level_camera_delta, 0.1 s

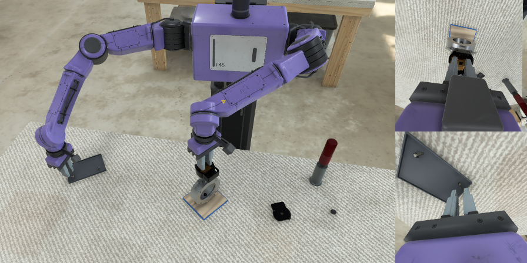R -530 968 741, -5 100 2, -30 1 -96, 16. L 2 791 630, -1 100 1, 76 0 65, 19. Camera 1008, -2 72 70, 100 3 0

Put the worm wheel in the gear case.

R500500500 L500502500500500500481
